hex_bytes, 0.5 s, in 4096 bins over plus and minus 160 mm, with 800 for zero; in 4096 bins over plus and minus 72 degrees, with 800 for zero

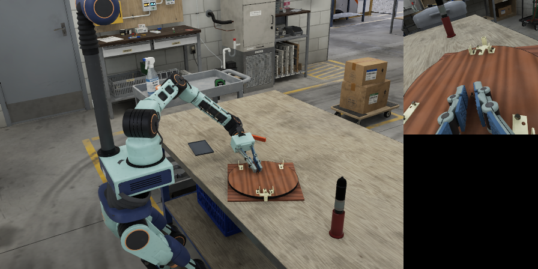R 188 837 1468, 31 38 -87, -94 0 -33, 14. Base. Camera 1635, -3 41 91, 100 6 0

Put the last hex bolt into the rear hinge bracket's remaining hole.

7FF80D7FC800800800FFF800800800
